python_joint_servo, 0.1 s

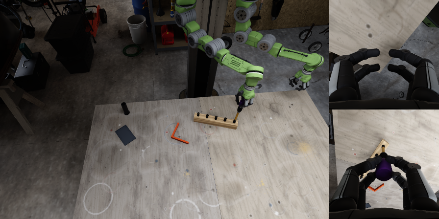R joints -29 58 30 15 45 -127 54, 626 104 280, 1 0 -100, 94 34 1, 7, tips 19 -12 145, 18 11 145, -18 11 145, -18 -13 146. L joints 50 10 67 19 39 -117 20, 409 588 136, -1 0 -100, -86 -51 1, 16, tips 18 16 131, 18 -16 131, -18 -16 131, -18 16 131. Torso joints 739. Base. Camera 1354 -345 1286, -59 -3 -81, 5 100 -7
right.servo_j([-0.506, 1.007, 0.521, 0.256, 0.783, -2.218, 0.944])
right.gripper.move(0.007)
right.move_thumb(0.019, -0.012, 0.145)
right.move_index(0.018, 0.011, 0.145)
right.move_middle(-0.018, 0.011, 0.145)
right.move_ring(-0.018, -0.013, 0.146)
left.servo_j([0.871, 0.175, 1.166, 0.327, 0.689, -2.050, 0.353])
left.gripper.move(0.016)
left.move_thumb(0.018, 0.016, 0.131)
left.move_index(0.018, -0.016, 0.131)
left.move_middle(-0.018, -0.016, 0.131)
left.move_ring(-0.018, 0.016, 0.131)
torso.move(0.739)
base.move(0.000, 0.000, 0.000)

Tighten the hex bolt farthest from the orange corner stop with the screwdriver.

right.servo_j([-0.506, 0.999, 0.517, 0.262, 0.777, -2.208, 0.939])
right.gripper.move(0.000)
right.move_thumb(0.017, 0.001, 0.139)
right.move_index(0.025, -0.013, 0.132)
right.move_middle(-0.010, -0.011, 0.133)
right.move_ring(-0.010, 0.011, 0.133)
left.servo_j([0.871, 0.174, 1.167, 0.327, 0.688, -2.049, 0.353])
left.move_thumb(0.018, 0.015, 0.131)
left.move_ring(-0.018, 0.015, 0.131)
